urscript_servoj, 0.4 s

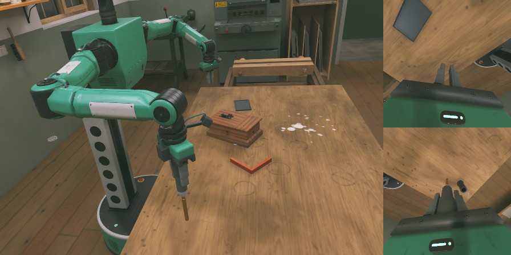R joints 93 80 -92 71 -89 91 -52, 531 -711 314, 1 1 -100, 70 -72 0, 35. L joints 74 77 -93 123 -103 76 -2, 433 382 182, 0 0 -100, -77 -64 0, 12. Torso joints 711. Base. Camera 738 -1306 801, -23 85 -48, 97 21 -10
servoj([1.6207, 1.3878, -1.5975, 1.2448, -1.5593, 1.5874, -0.9120]) # right
rq_move(173) # right
servoj([1.2962, 1.3489, -1.6236, 2.1477, -1.8009, 1.3335, -0.0390]) # left
rq_move(228) # left
set_torso([0.711])
set_base([0.000, 0.000, 0.0000])

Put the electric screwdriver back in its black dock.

servoj([1.6047, 1.3149, -1.5762, 0.8807, -1.5733, 1.5908, -1.2215]) # right
rq_move(196) # right
servoj([1.2919, 1.3469, -1.6267, 2.1442, -1.8050, 1.3275, -0.0394]) # left
set_torso([0.714])
